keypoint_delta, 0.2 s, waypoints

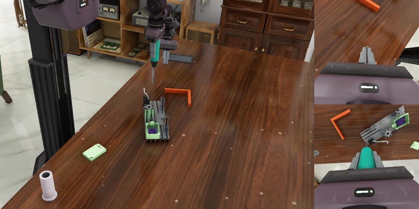R 15 589 1317, 0 100 -1, -33 -1 -94, 36. L 81 800 1677, -1 83 -57, -96 -17 -23, 2. Base. Camera 873, 2 54 84, 100 -4 0

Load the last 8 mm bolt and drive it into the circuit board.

R502491542500500490500500511 L489501465503479473495478469 B500500500
